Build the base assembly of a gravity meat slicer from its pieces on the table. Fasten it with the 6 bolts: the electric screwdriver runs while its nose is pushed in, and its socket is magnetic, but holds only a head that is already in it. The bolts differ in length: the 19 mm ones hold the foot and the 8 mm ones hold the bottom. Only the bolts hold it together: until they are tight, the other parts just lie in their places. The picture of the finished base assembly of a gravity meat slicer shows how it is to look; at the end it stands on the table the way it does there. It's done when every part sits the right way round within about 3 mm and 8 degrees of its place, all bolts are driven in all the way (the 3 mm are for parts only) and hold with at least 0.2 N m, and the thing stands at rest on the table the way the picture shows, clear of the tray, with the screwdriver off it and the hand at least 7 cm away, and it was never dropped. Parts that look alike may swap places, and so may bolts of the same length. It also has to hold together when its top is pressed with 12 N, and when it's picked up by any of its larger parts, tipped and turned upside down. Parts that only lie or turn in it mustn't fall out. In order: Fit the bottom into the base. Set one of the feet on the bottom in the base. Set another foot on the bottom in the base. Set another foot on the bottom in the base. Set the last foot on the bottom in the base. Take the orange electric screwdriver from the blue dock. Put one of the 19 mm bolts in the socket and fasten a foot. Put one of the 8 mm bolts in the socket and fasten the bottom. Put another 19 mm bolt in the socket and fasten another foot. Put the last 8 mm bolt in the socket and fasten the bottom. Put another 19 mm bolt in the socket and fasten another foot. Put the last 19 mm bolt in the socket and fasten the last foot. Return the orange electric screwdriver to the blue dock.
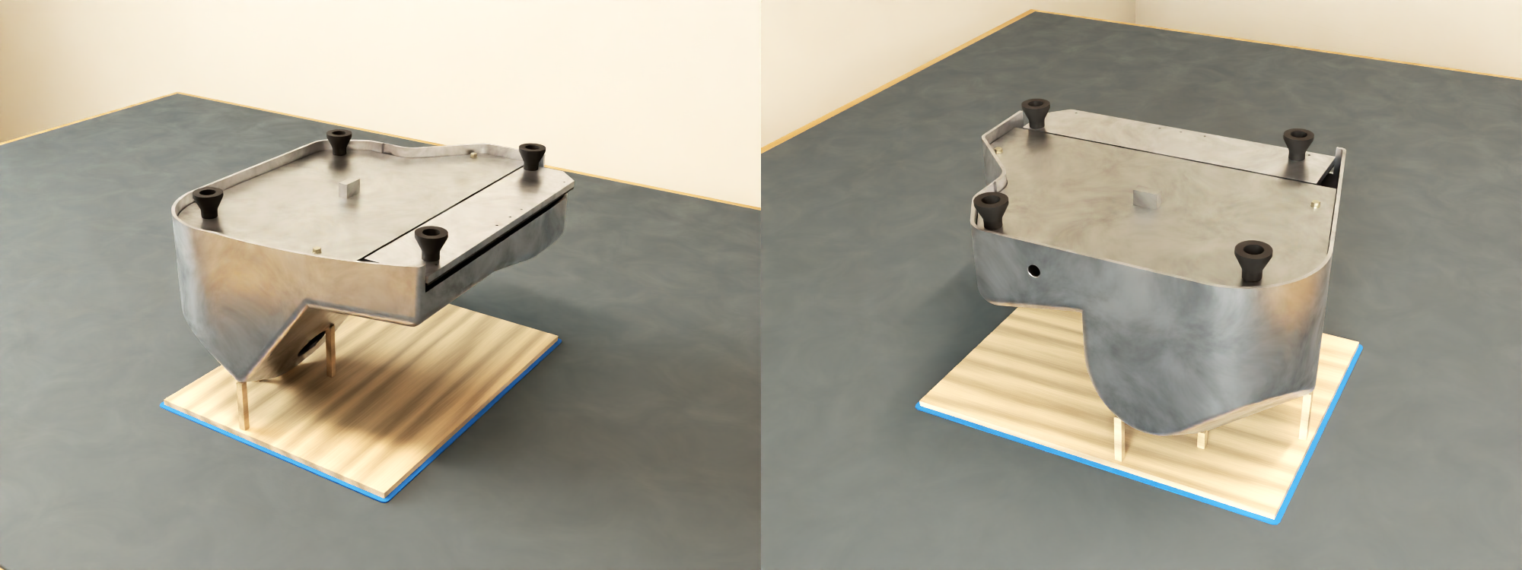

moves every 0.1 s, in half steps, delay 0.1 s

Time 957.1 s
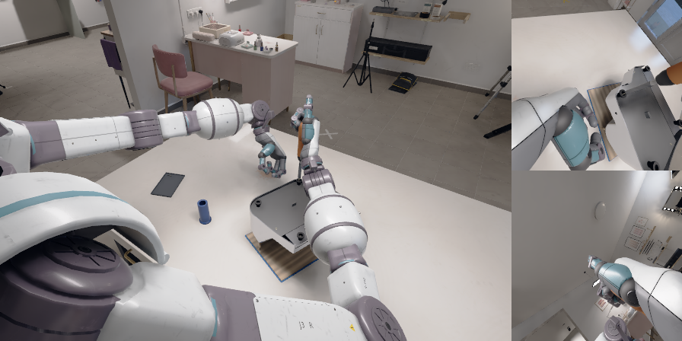C539 R526617461424469557565460565000t584617598i532553588m507555586e550643303 L515682463475550417426435483003t524459633i527425635m509446593e416618442

R500502500
hold
hold
R498500500
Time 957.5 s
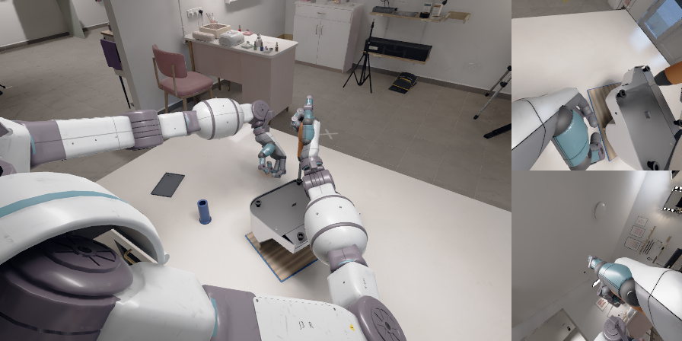C539 R526618461424469557565460565000t584617598i532553588m507555586e550643303 L515682463475550417426435483003t524459633i527425635m509446593e416618442

hold
R500502500
hold
hold
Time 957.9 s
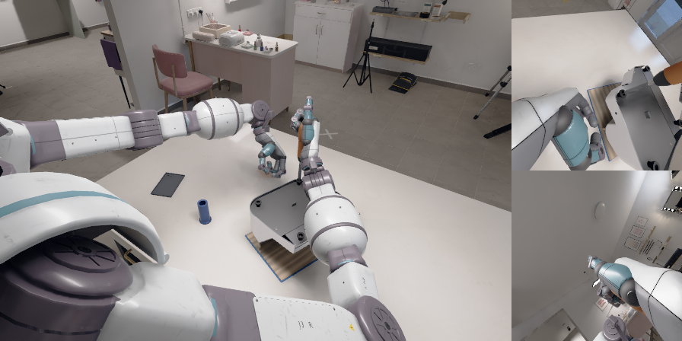C539 R526618461424469557565460565000t584617598i532553588m507555586e550643304 L515682463475550417426435483003t524459633i527425635m509446593e416618442

hold
hold
hold
hold
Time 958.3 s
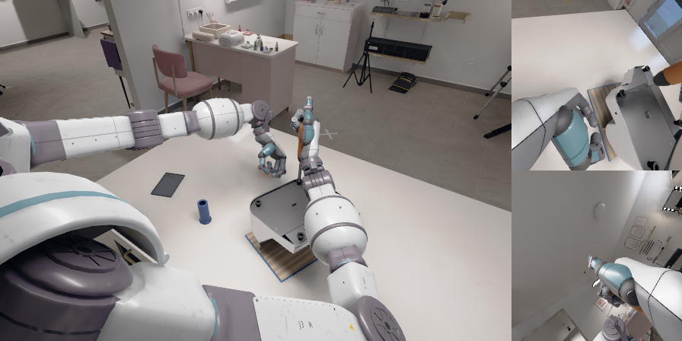C539 R526618461424469557565460565000t584617598i532553588m507555586e550643304 L515682463475550417426435483003t524459633i527425635m509446593e416618442

hold
hold
hold
hold
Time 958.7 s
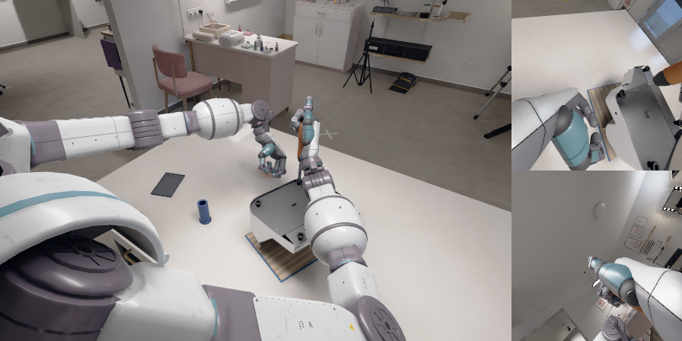C539 R526618461424469557565460565000t584617598i532553588m507555586e550643304 L515682463475550417426435483003t524459633i527425635m509446593e416618442

hold
hold
hold
hold
